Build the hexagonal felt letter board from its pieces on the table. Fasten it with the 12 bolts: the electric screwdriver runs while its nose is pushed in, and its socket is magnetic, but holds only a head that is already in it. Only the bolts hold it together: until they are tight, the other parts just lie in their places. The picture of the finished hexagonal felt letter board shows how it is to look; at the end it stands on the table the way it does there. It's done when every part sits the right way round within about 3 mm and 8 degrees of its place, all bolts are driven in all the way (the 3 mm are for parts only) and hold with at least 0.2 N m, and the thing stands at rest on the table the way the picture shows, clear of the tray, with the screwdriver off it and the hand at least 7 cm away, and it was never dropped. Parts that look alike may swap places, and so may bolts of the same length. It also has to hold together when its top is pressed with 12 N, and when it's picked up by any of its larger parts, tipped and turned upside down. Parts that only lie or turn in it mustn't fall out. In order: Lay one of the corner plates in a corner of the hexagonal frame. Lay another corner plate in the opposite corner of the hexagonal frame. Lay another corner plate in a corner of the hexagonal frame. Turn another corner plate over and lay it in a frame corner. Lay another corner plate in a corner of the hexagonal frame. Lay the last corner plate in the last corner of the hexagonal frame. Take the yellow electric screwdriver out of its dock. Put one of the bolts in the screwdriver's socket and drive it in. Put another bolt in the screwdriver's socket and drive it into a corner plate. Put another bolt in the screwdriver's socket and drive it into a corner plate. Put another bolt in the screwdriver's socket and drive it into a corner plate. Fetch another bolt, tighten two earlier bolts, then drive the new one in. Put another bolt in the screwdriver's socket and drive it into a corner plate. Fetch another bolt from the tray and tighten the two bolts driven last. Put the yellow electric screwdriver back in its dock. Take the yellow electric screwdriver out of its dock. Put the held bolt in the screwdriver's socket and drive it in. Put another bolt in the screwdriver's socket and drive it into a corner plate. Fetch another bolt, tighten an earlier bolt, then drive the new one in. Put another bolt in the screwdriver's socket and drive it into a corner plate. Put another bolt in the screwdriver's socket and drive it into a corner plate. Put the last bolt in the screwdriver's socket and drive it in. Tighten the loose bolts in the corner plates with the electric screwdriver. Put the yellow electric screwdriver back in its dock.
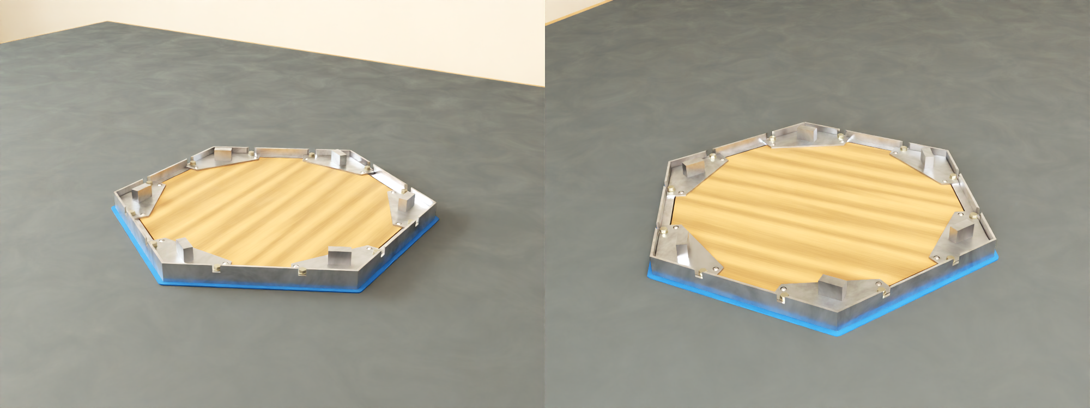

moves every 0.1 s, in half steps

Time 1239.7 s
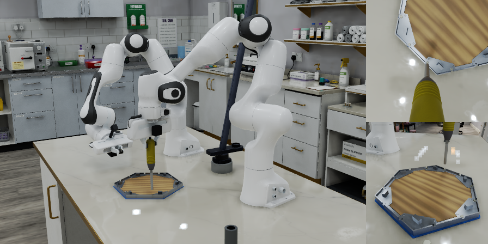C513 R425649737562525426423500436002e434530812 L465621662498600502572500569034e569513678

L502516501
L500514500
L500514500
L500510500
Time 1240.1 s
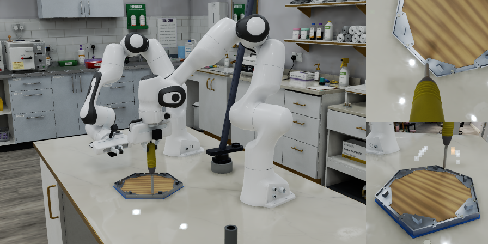C513 R425649737562525426423500436002e434530812 L465625662498600502572500569034e566513676

L500506500
L500504500
hold
L500502500
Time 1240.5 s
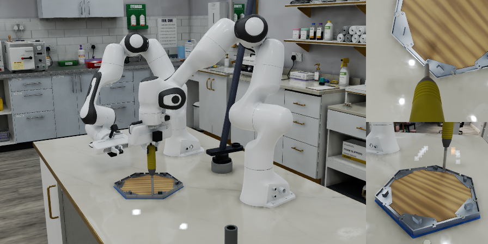C513 R425649737562525426423500436002e434530812 L465626662498600502572500569034e565512675

hold
L500502500
hold
L500500500
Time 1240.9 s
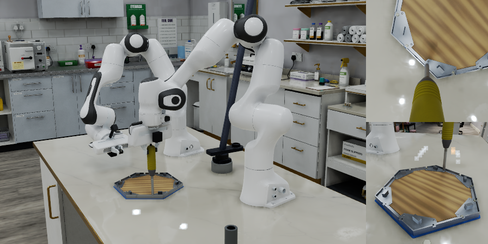C513 R425649737562525426423500436002e434530812 L465627662498600502572500569034e565512675

L500500500502500501500
hold
hold
L499500502
